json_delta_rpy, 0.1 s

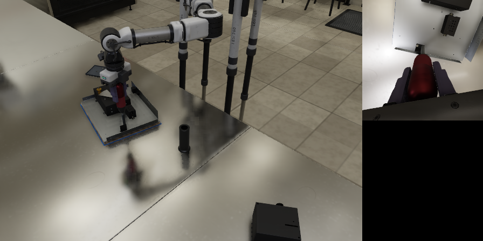R 822 24 184, 1 1 -100, -100 0 -1, 35. Base. Camera 1478 740 856, -64 -43 -64, -56 83 0

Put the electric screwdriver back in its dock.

{"arm": {"position": {"x": 0.0, "y": 0.0, "z": 9.2}, "grip": 0.00}}
